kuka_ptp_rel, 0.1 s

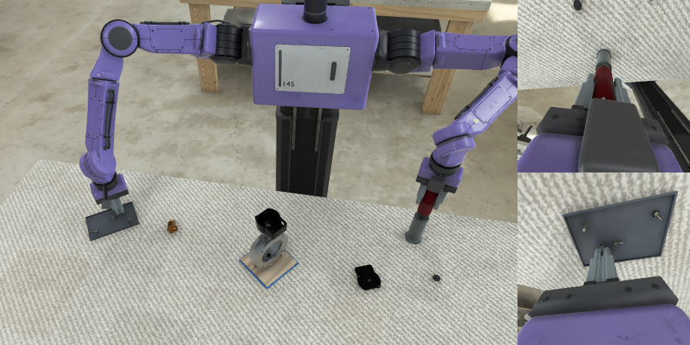R joints 133 61 -10 89 -44 -44 151, 382 -565 20, -5 -2 -100, 53 -85 -1, 3. L joints 149 81 20 129 -64 -91 49, 383 332 166, 0 0 -100, -34 -94 0, 35. Torso joints 765. Camera 1136 -5 1008, -69 -10 -72, -12 99 -3

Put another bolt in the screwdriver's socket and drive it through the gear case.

R: PTP_REL {A1 2.96, A2 -0.11, A3 -1.61, A4 1.21, A5 0.74, A6 -1.26, A7 -0.41}
R: GRIP(0.0)
L: PTP_REL {A1 1.66, A2 0.26, A3 0.26, A4 -0.04, A5 2.04, A6 -2.12, A7 0.59}
L: GRIP(0.3)
SET_torso({t1 1.4})
